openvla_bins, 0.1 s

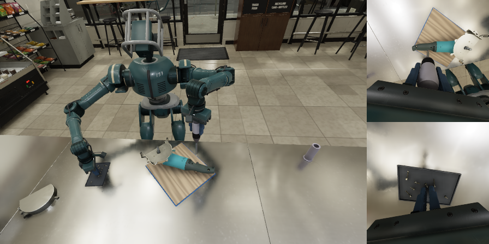R -486 281 979, 6 74 67, 38 60 -70, 8. L 58 36 771, 5 74 67, -82 -35 45, 38. Base. Camera 1618, -6 -74 -67

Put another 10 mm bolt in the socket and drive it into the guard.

128 128 128 128 128 128 21 143 135 129 128 128 128 0 128 128 128
